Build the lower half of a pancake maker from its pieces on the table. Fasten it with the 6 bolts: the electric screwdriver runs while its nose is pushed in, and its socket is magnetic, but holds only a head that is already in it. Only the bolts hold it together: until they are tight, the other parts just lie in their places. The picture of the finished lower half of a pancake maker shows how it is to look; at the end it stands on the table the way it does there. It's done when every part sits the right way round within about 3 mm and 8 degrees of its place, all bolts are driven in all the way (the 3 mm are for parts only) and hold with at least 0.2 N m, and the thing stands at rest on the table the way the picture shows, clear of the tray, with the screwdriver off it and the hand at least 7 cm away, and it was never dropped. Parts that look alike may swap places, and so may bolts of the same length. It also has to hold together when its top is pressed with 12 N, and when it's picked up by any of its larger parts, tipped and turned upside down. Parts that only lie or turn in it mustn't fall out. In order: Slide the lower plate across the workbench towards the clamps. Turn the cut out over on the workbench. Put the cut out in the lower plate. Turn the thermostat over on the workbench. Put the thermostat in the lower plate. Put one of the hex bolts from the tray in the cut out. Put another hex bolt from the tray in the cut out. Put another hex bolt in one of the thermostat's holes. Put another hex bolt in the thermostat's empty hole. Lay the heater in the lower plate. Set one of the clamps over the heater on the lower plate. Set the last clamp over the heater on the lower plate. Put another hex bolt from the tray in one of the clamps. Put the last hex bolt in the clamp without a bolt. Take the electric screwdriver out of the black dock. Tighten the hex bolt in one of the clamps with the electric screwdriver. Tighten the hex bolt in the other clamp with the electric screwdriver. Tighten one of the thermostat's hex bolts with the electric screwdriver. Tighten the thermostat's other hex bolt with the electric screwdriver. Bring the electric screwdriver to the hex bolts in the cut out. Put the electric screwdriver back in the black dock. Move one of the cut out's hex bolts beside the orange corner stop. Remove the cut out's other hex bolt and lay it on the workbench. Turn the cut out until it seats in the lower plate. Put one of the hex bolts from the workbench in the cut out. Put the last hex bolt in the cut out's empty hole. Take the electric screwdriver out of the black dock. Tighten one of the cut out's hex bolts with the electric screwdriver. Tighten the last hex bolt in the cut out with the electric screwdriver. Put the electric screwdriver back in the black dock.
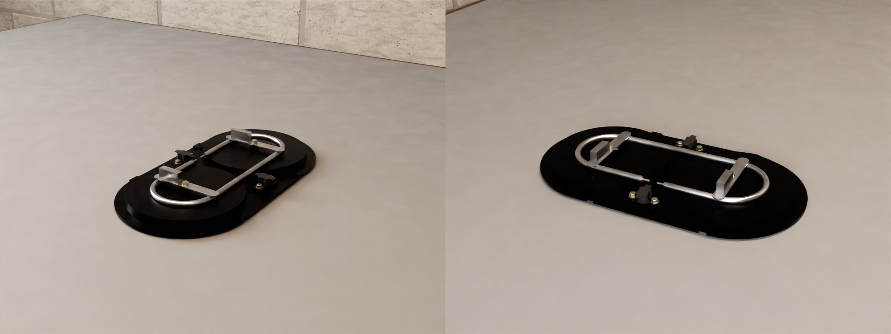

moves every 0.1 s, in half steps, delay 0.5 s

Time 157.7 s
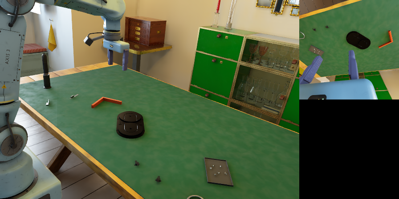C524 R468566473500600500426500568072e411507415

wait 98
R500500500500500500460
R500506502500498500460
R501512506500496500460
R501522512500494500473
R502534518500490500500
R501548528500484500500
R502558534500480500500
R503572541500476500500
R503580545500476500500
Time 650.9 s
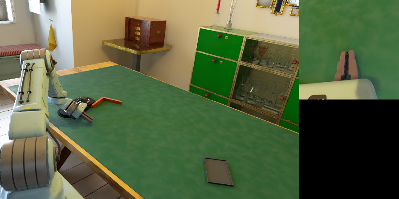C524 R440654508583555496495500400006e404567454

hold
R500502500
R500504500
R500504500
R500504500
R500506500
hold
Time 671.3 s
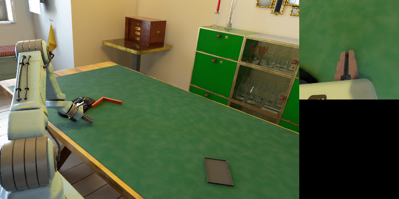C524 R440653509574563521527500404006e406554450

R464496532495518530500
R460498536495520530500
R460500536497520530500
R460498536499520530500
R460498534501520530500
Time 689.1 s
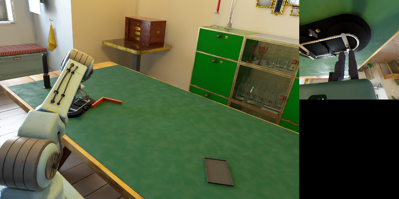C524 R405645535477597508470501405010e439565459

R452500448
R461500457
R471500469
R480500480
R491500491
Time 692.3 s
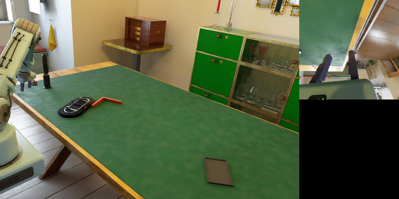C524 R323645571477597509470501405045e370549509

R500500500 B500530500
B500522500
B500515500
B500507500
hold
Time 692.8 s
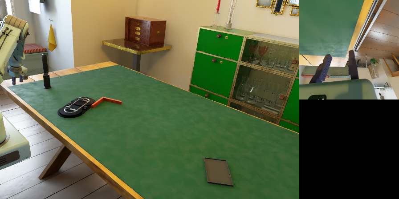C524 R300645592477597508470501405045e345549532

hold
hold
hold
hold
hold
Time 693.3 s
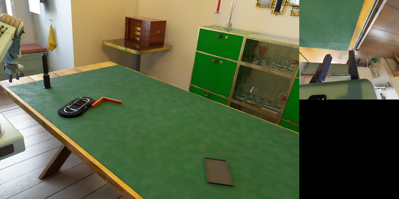C524 R293645598477597508470501405045e340549536

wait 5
R502496498
R507492495498498498500
R513482487499494494500
R522474480497492490500
R531460473496488485500
R540450468494486481500
R547440461494482479500
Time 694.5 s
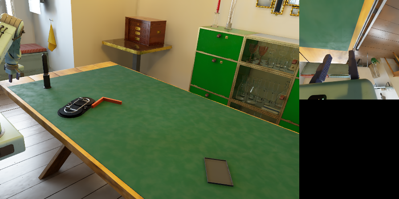C524 R294644598477597508470501405045e340548536

R551434455495480475500
R554432454497480473500
R554428452497478473500
R556428452497478473500
R556430452497480473500
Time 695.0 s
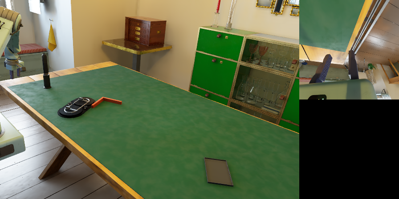C524 R302634591489599503480501402045e341537529

R556430452499480474500
R556428454501480472500
R560430465501480472500
R567434481501480474500
R573448512500486480500
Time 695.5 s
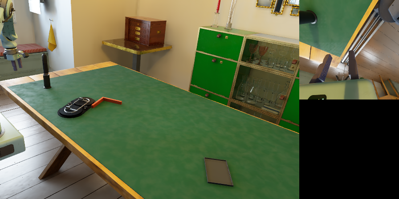C524 R316617579511599501498501400045e341523517

R571464544501490488500
R565484570501494494500
R557496581500498496500
R547500586
R542502591
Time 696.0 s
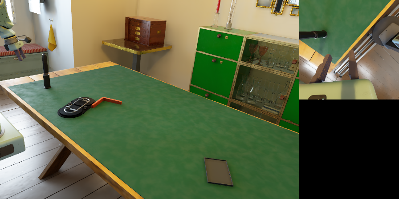C524 R332598569534594506517501401045e341510500

R520504591
R492504586
R474504570
R468506553
R472504535
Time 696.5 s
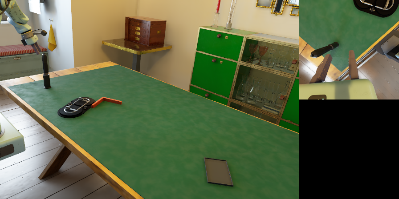C524 R349593588540591509522500402045e345517509

R484502520
R493500509
R498500504
hold
hold
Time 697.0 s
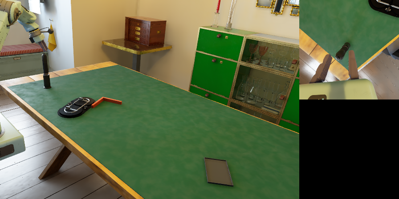C524 R347594608540591509522500402045e342532525

hold
hold
hold
hold
hold
hold
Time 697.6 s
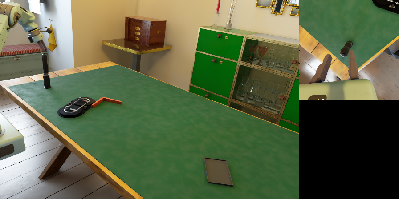C524 R345594611540591509522500402045e340536528

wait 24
R500502500500498500500
R500504502500494500500
R502508504500488500500
R502512504500480500500
R501518506500474500500
R499524506500472500500
R499528506500476500500
R502532504
R502534502500496502500
R500536500
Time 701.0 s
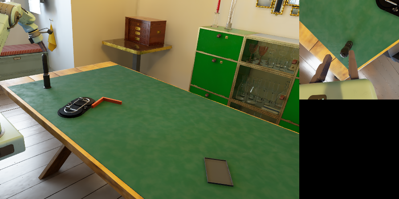C524 R345596612539591513531500405045e341535527

R500536500
R500536500
R500530500
R500522500
R500516500
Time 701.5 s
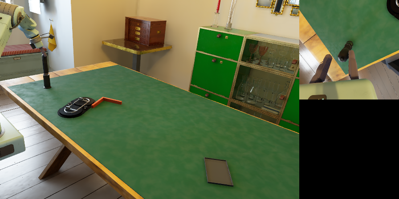C524 R345605613536592519546500411045e344535528

hold
hold
hold
hold
R500500500500500500460
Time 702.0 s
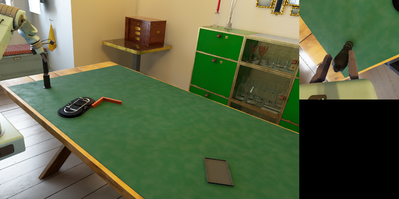C524 R345613613535592519546500411045e345538529

R500500500500500500460
R500500500500500500460
R500500500500500500468
hold
hold
hold
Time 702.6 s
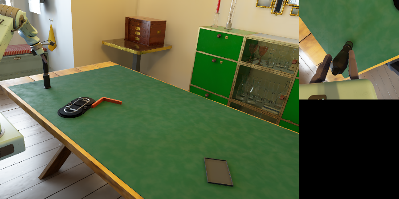C524 R345614613535592519546500411040e345538529

hold
hold
hold
hold
hold
hold
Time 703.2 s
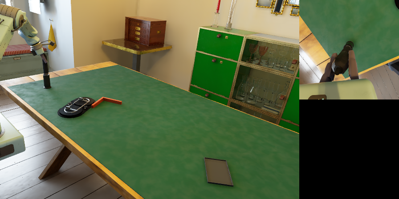C524 R345614614535592520546501411028e345538529

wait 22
R502492498
R502482498
R500466498
R498454498
R498448500
R500448500
R500452500
R500450500
R500452498
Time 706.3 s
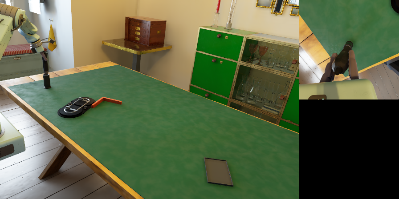C524 R345608613535592518546500411028e344536528

R500452498
R502448496
R510448487500504498500
R527470461500510498500
R541496436502516500500
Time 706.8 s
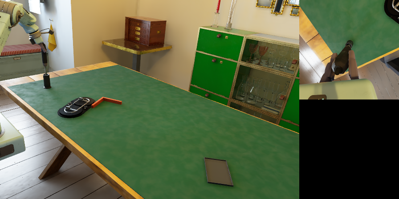C524 R345595613535592519546500411028e344533526

R553506423502518502500
R553506419500520502500
R553508419498520500500
R556510418500520500500
R555510420500520500500
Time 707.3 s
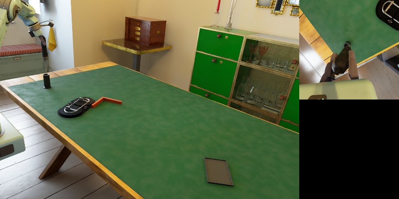C524 R349585607537591517542500409028e344527521

R555508420500520500500
R555508420500520500500
R554508417500520500500
R554510417500520500500
R553508419500520500500
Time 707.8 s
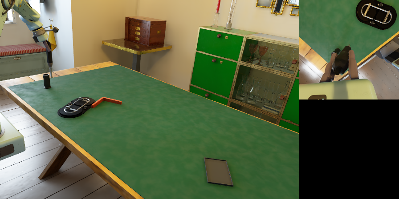C524 R365588585539592510524501403028e351514505

R553508419498520500500
R553510419498520500500
R553510419500520500500
R553508419500520500500
R551510421500518500500
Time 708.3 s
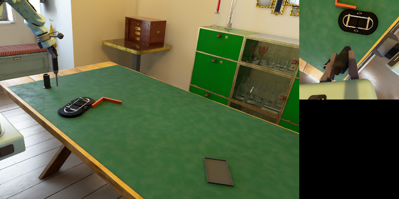C524 R382591561540591502503501400028e355505489

R546516431500516500500
R534528451500512500500
R519538472500508500500
R510540487
R502534496
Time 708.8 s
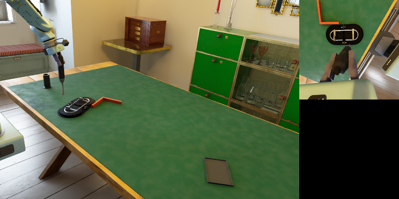C524 R396595539540592494485500401028e357501478

R500524500
R500514502
R500506500
hold
hold
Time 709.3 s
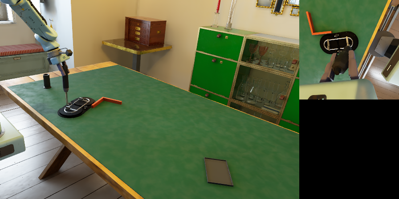C524 R402604531539592491478500402028e360502480

hold
hold
hold
hold
hold
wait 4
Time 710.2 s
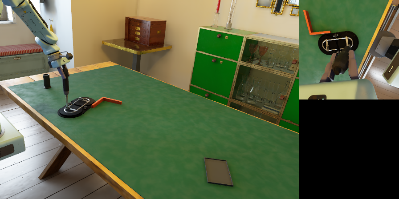C524 R402606531539592491478500402028e361503481

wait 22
R500498502
R504500502
R509502505
R513502508
R513500508
R513500508
R511502505500500502500
R506504503
R502502500
hold
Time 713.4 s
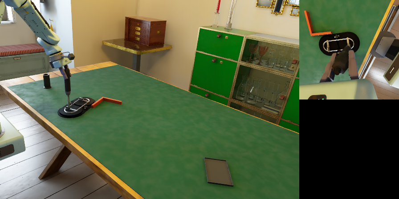C524 R404607532539592491478500402028e362503483

hold
hold
hold
hold
hold
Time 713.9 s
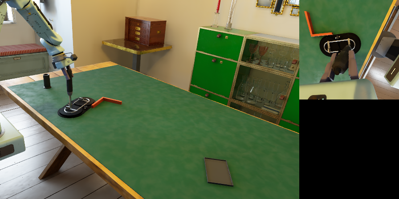C524 R406608533538592491478499402028e364504484

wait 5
R500500502
R500502502
R500504502
R500504500
R500502500
R500502500502502500500
R500504500
hold
R500504500
hold
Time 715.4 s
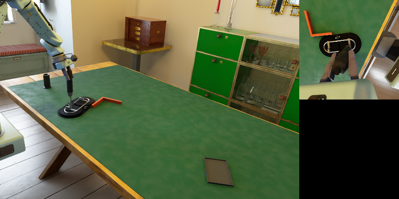C524 R406609534539592491478499402028e364505485

hold
hold
hold
hold
R500502504
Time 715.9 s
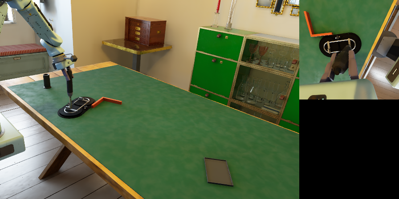C524 R406609533539592491478500403028e364505485

R499500508
R499500508
hold
R498502498
R498502496
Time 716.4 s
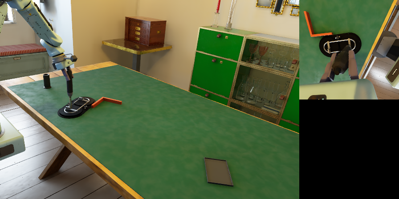C524 R406609534538592491477500403028e364505485

R499502494
R499502494
R500502496
R502502498
R504502500
